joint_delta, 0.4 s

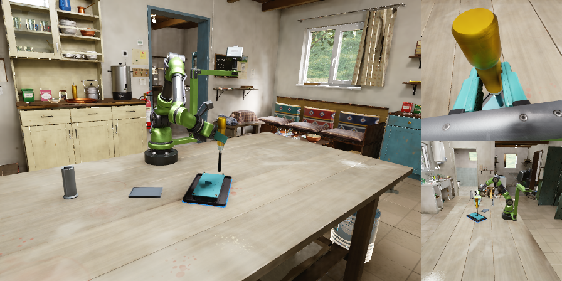R joints 1 27 -22 106 28 110 7, 389 62 195, 1 88 -48, 100 -1 0, 29. Camera 1120 -569 438, -76 60 -25, 61 79 3

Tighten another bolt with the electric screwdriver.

R447470494552548447527471
